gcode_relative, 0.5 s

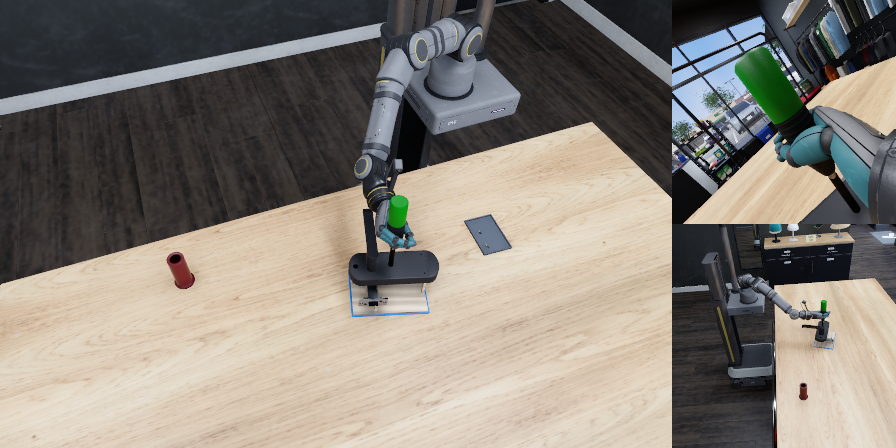R 610 -403 961, 87 49 -11, 49 -87 5, 0, tips 13 43 100, 19 48 102, 4 34 101. Base. Camera 1120 -767 1789, -58 22 -79, 35 94 0

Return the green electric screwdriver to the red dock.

G91 G1 X0.4 Y-0.4 Z14.1
M100 (thumb) 0.0 -1.0 0.1
M100 (middle) 1.2 2.7 2.2
